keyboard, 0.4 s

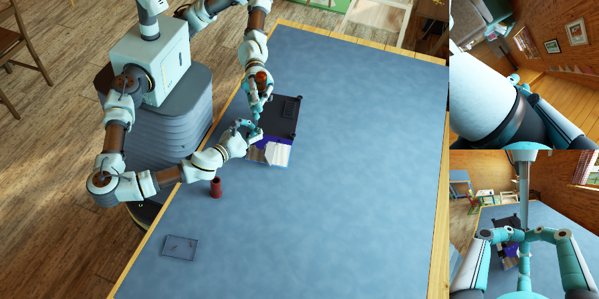R 110 924 807, 69 12 71, 58 50 -65, 0, tips 0 -7 132, 6 5 132, -7 4 132. L 107 756 730, 5 3 -100, 100 -2 5, 17, tips 0 -20 140, 12 -12 155, -12 -5 152. Base. Camera 2034, 1 79 61, 100 -1 0

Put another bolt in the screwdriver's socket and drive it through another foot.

R> f5 s2 L> z11 middle 0 -1 0
